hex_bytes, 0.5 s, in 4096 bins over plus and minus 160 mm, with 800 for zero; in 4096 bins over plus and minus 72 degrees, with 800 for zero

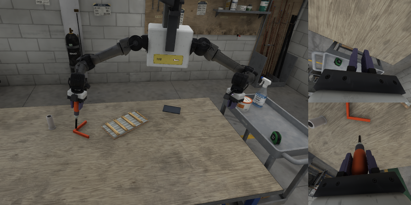R -418 690 990, -15 99 -5, 98 14 -13, 35. L 511 635 1003, 0 100 0, -49 0 87, 14. Base. Camera 969, 4 54 84, 100 -6 0

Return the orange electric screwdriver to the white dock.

8FC2D085579F8539C6FFF800800800800800800D9B800800800
